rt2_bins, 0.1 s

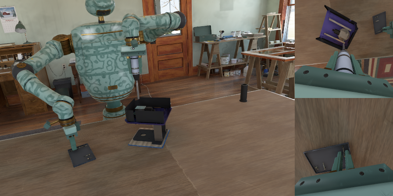R 493 -245 25, 0 0 -100, -97 -25 0, 10. L 454 96 329, 0 -1 -100, -34 -94 1, 36. Base. Camera 1404 -89 537, -91 22 -34, 27 96 -9

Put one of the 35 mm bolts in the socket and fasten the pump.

0 128 128 127 128 128 128 233 128 128 128 128 128 128 194 128 128 128
